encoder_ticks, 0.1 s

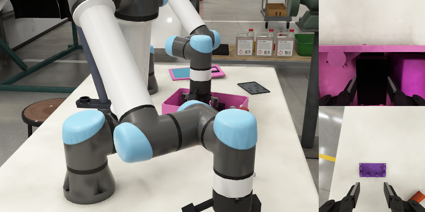R joints -53 11 118 129 90 -69, 457 -731 92, 0 -1 -100, -26 96 -1, 51. L joints 40 15 118 133 90 -65, 354 -5 64, 0 -1 -100, -96 27 0, 57. Camera 427 -1422 690, -14 91 -38, 99 15 -2
1441,2173,3394,3521,3073,1268,51,2504,2224,3388,3563,3067,1304,57

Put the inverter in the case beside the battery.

1441,2173,3394,3521,3073,1268,51,2505,2224,3387,3562,3067,1307,72
